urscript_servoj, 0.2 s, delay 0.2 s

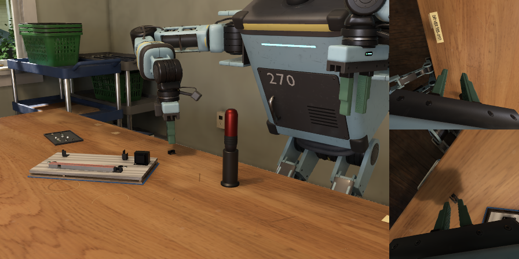R joints 117 68 -105 134 -101 77 -76, 356 -278 48, -3 2 -100, 59 81 0, 17. L joints 116 65 -66 125 -79 108 -48, 401 297 236, 0 0 -100, 94 -35 0, 30. Torso joints 372. Base. Camera 1189 630 409, -69 -67 -26, -70 72 0
servoj([2.0349, 1.1789, -1.8364, 2.3358, -1.7637, 1.3518, -1.3304]) # right
rq_move(214) # right
servoj([2.0286, 1.1261, -1.1552, 2.1842, -1.3745, 1.8809, -0.8422]) # left
rq_move(186) # left
set_torso([0.372])
set_base([0.000, 0.000, 0.0000])

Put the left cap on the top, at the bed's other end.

servoj([2.0971, 1.1731, -1.9010, 2.3503, -1.7935, 1.3353, -1.7244]) # right
servoj([2.0468, 1.1229, -1.1448, 2.1810, -1.3597, 1.8946, -0.8374]) # left
set_torso([0.366])
